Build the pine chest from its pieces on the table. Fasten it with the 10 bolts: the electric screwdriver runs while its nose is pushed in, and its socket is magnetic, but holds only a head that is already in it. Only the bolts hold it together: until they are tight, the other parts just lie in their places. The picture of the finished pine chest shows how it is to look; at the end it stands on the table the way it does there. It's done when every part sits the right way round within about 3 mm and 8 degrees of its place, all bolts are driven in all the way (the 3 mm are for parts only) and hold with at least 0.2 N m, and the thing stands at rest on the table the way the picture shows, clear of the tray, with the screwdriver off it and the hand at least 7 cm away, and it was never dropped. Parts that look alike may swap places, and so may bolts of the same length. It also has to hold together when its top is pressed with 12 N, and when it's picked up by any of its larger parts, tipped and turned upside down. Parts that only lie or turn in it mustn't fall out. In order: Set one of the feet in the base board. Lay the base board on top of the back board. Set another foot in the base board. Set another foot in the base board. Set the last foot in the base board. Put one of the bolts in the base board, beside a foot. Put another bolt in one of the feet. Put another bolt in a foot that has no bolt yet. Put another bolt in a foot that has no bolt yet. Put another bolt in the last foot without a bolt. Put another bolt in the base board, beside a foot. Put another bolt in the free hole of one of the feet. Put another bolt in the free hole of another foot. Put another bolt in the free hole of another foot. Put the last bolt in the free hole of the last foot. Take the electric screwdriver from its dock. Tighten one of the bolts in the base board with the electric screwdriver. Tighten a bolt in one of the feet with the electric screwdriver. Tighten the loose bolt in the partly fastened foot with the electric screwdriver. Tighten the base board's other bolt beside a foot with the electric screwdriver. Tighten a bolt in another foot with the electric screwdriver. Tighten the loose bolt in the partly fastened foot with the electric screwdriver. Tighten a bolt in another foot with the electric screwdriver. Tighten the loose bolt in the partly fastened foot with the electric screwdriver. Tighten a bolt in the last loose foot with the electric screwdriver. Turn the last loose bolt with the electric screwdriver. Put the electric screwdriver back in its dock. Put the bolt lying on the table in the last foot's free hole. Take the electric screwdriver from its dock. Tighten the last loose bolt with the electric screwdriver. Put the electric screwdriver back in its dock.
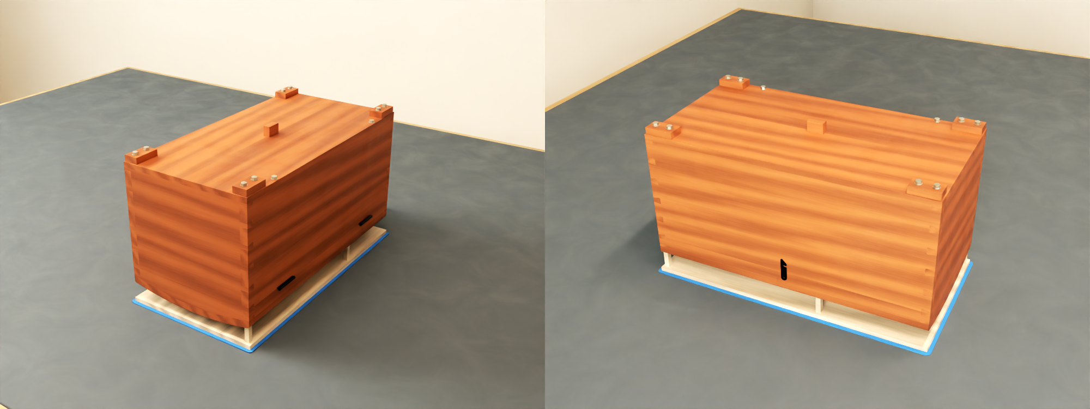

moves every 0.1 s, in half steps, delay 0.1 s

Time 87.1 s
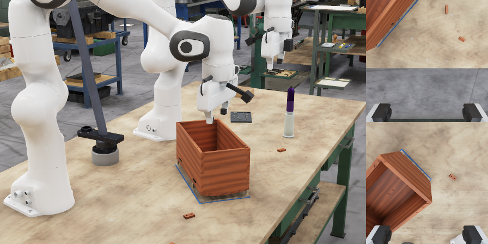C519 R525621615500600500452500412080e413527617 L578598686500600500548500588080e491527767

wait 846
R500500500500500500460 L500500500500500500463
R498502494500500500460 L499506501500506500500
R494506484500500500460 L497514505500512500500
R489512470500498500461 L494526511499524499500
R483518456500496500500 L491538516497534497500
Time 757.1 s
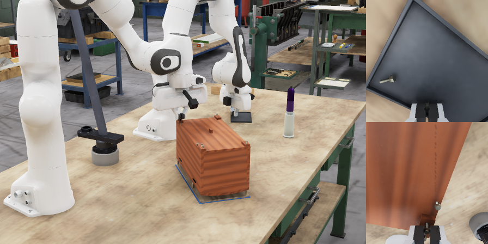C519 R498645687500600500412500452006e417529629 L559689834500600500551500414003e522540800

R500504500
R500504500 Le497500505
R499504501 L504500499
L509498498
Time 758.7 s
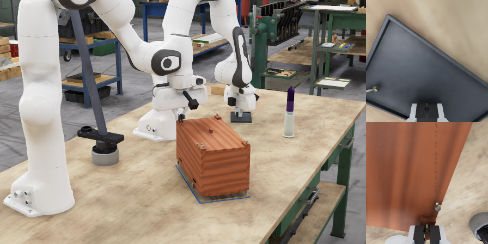C519 R497645687499600500412499452006e418529629 L563689831500600500551500414003e523540800

hold
hold
hold
hold
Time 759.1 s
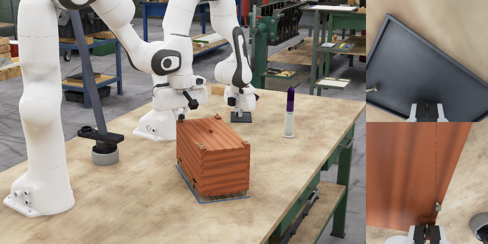C519 R497645687499600500412499452006e418529629 L563689831500600500551500414003e523540799

hold
hold
hold
hold
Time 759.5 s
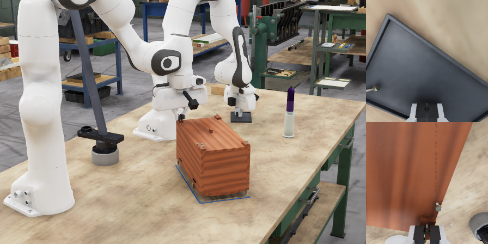C519 R497645687499600500412499452006e418529629 L563689831500600500551500414003e523540799

hold
hold
hold
hold
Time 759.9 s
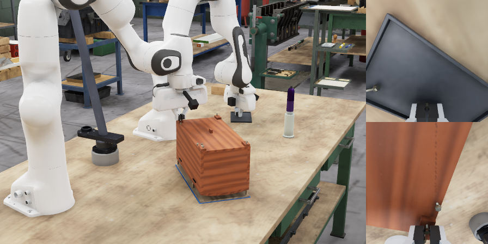C519 R497645687499600500412499452006e418529629 L563689831500600500551500414003e523540799

hold
hold
hold
hold
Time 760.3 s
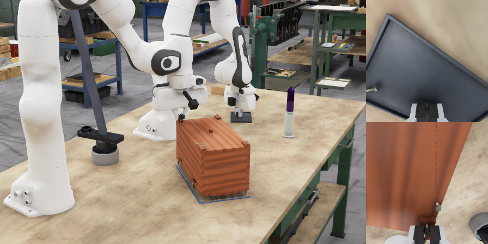C519 R497645687499600500412499452006e418529629 L563689831500600500551500414003e523540799

R500502500500500500514 L500500500500500500515
R500502500500500500505 L500500500500500500506
hold
hold
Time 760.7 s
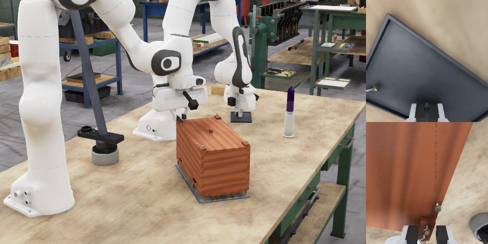C519 R497646687499600499412499452016e418529629 L563689831500600500551500414007e523540799

hold
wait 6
R500498500 L500498500
R500494500 L500496500500498500500
R501488499500498500500 L499492501500492500500
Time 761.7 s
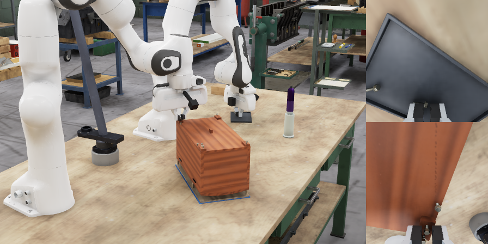C519 R497645687499600499412499452011e418529629 L563688831500600500551500414007e523540799

R503482497500494500500 L499490501500484500500
R509474492500486500500 L500488503500472500500
R521470487500474500500 L500488500500462500500
R535466482500458500500 L499486501500448500500
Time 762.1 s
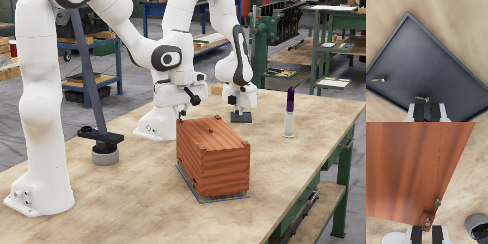C519 R500640686500600500418499443011e415529628 L563686832500600500567500426007e522539797

R551466479500446500500 L499486501500438500500
R571466480500432500500 L500486503500428500500
R586472482500422500500 L500490503501420501500
R598476487500416500500 L498492504501418501500
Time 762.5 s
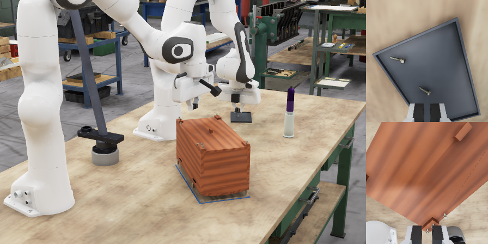C519 R513633682500600500455499411011e421530627 L563683832500600500595500469007e521537793

R607480493500414500500 L499492501500418500500
R612482499500414500500 L499494501500424500500
R613486501501416499500 L499498501500432500500
R613488507501416499500 L499502501500444500500
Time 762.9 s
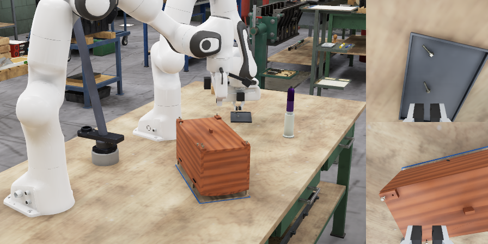C519 R537629681499600500517500402011e438537627 L563682832500600500597500526007e522537790

R613488512500416497500 L501504501500456500500
R610490515500418497500 L500506500499470501500
R602492516501420499500 L500506500499480501500
R587494514500430500500 L500504500500490500500
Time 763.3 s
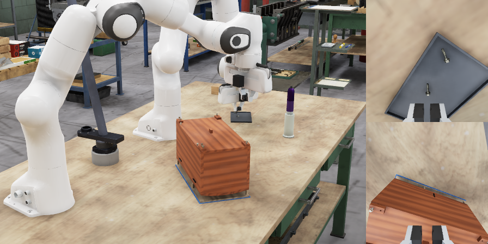C519 R560627683500600500571500430011e456551627 L563683832500600499587500550007e523537789

R571496514500442497500 L500504500
R553500512500456497500
R536504508501470499500
R519504507500484500500
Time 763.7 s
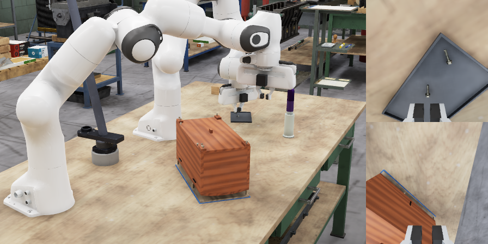C519 R572627684500600500591500459011e465564630 L563684832500600500586500551007e524538789

R508504506499494499500
hold
hold
hold
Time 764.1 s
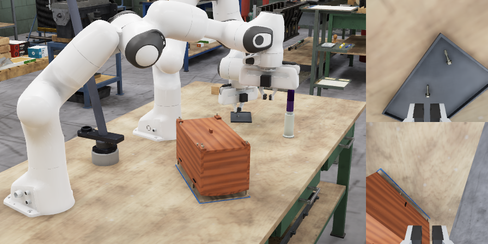C519 R573627685500600500592499461011e466565631 L563684832500600500586500551007e524538789

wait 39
L500504503
L498508504
L495514507
L495518510
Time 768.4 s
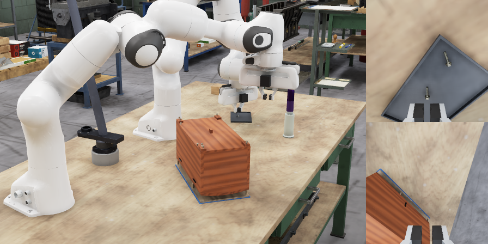C519 R573627685500600500592499461011e466565631 L562685833500600500586500551007e525539791

L495520510e519514510
L495518507
L498514504
L498510504
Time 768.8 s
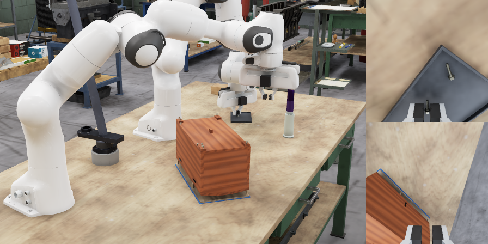C519 R573627685501600500592499461011e466565631 L561689835500600500586500551007e528542793

L500506500
L500502500
L500502500
hold
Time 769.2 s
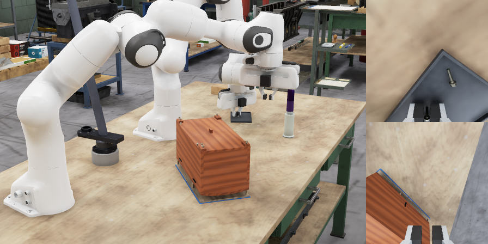C519 R573627685500600500592499461011e466565631 L561690835500600500586500551007e529542793

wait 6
L500500500500500500493
hold
hold
hold
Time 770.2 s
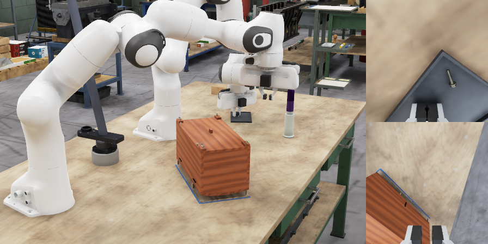C519 R573627685500600500592499461011e466565631 L561690835500600500586500551002e529542794

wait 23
L500496500
L500492500
L500486497499502499500
L500480492495506497500
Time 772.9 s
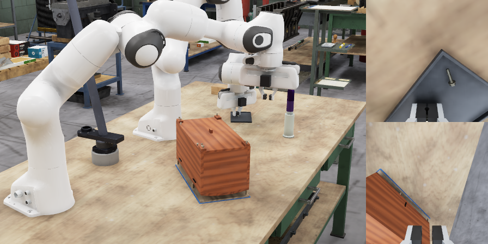C519 R573627685500600500592499461011e466565631 L561689835500600500586500551002e528541793

L504468483489510494500
L504460472482514492500
L505452455477516489500
L508448440474520489500
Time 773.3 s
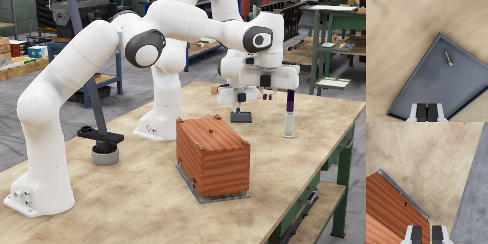C519 R573627685500600500592500461011e466565631 L562682830504599490590500543002e517535791

L510444424471524488500
L508446413467524490500
L510448406468522491500
L513450400471522494500
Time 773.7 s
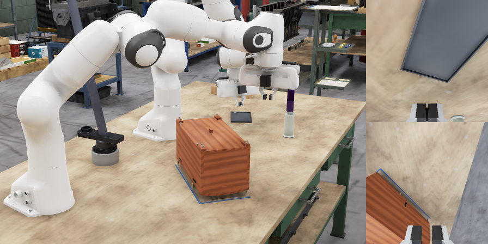C519 R573627685500600500592500461011e466565631 L564671814509595469596500528002e504529786

L513450397472520496500
L512454396472518496500
L510456394473518497500
L509458393476518497500
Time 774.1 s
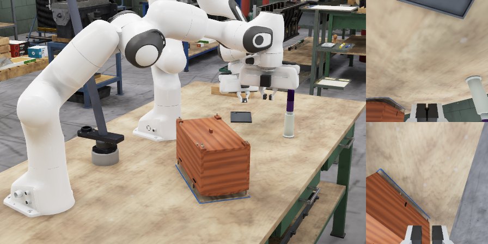C519 R573627685500600500592500461011e466565631 L566661793507587451599500514002e495527780

L509460393476518497500
L509464390476516500500
L509466390476516500500
L511466392476516500500
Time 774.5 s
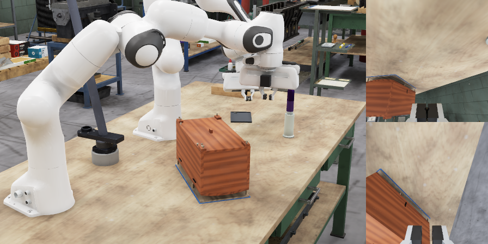C519 R573627685500600500592499461011e466565631 L568653770501578437600501502002e490526776

L511466392476516500500
L511468392477516502500
L508470391476518503500
L508472391476518503500
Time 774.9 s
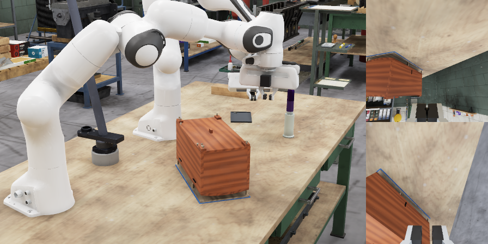C519 R573627685500600500592499461011e466565631 L570646747492567426599500490002e492526774

L509472390476516503500
L511472389476516506500
L511476389474518507500
L511480389474520507500
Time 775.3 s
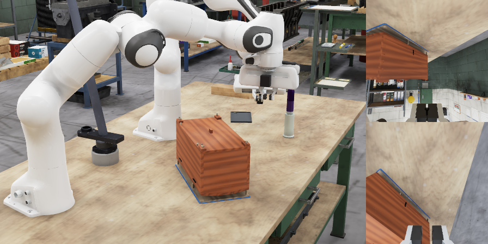C519 R573627685500600500592499461011e466565631 L572640724480553418597501477002e500527772

L509484390470520508500
L506486393468522509500
L506492401470522511500
L504496411474520513500
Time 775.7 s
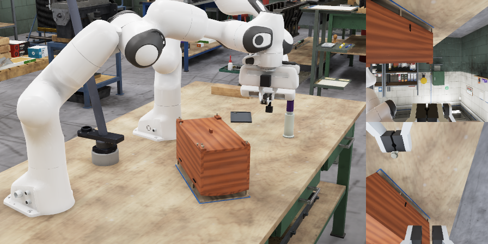C519 R573627685501600500592499461011e466565631 L573636702464534413592500461002e514532768

L501500426477516513500
L499502442480514510500
L499502460485508508500
L496502474491504505500
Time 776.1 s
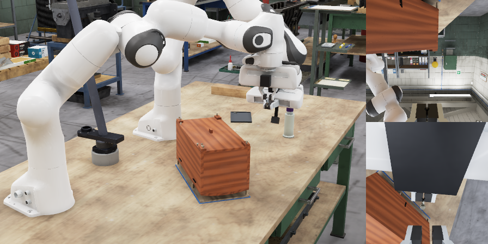C519 R573627685501600500592499461011e466565631 L573636688451518415587500450002e526538764

L498500486497502503500
L498500491
hold
hold
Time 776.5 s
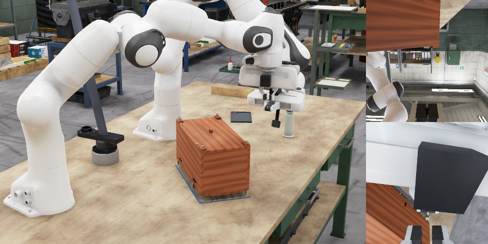C519 R573627685501600500592499461011e466565631 L573636685450515415586500449002e527539764

hold
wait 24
R500502500
R499506499
R499512496
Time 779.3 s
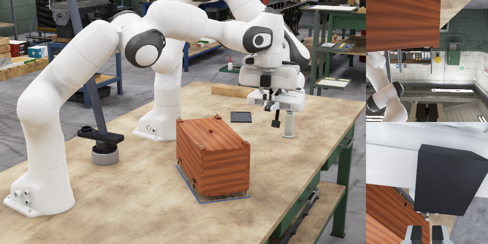C519 R573628685500600500592499461011e466565631 L573636685450515415586500449002e527539764

R499518493
R499518496
R499516499
R500512500
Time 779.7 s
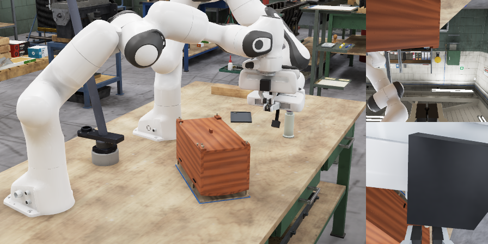C519 R572631684500600500592499461011e466565630 L573636685450515415586500449002e527539764

R501508499
R500504500
hold
R500500500
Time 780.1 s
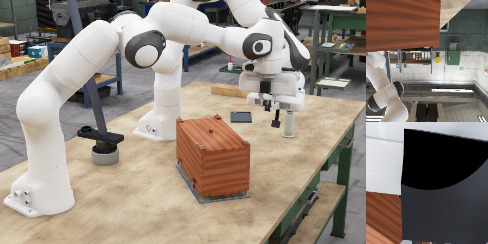C519 R572632684500600500592499461011e466565630 L573636685450515415586500449002e527539764

R500500500500500500489
R500500500
hold
hold
hold
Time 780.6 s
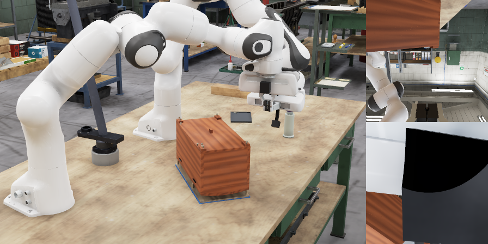C519 R573632684500600500592499461006e466565630 L573636685450515415586500449002e527539764

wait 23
L500502500500500500514
L500502500500500500508
hold
hold
hold
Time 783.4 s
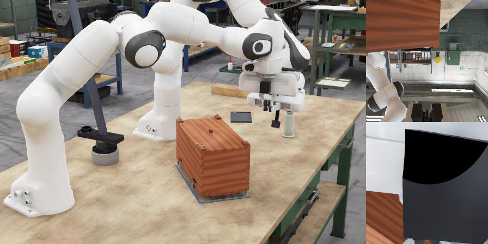C519 R573632684500600500592499461006e466565630 L573636685450515415586500449010e527539764

L501498504
L504498507
R499500499 L509498516503500497500
R499498496 L508500525507500496500
R496496490500506500500 L509500540516500491500
